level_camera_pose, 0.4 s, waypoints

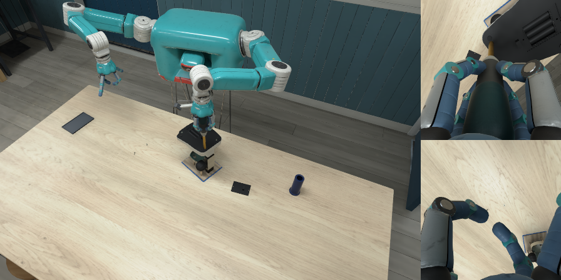R -470 779 1070, 0 100 0, 96 -1 -29, 12, tips 0 -13 111, 96 0 108, 0 12 111, -95 0 110. L -38 745 754, -1 100 -1, -80 0 60, 22, tips 0 17 122, 16 0 123, 0 -19 122, -18 0 122. Base. Camera 1079, -1 74 67, 100 1 0
R383695518500600500596499471012t500500500i500500500m500500500r500500500 L491686438499600499420500560022t500500500i500500500m500500500r500500500 B500500500

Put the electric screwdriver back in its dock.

R383695517500600500596500471012m500499499r498500498 L494681438500600500420500560008t501477485i467497476m504532478r528497482 B501500500
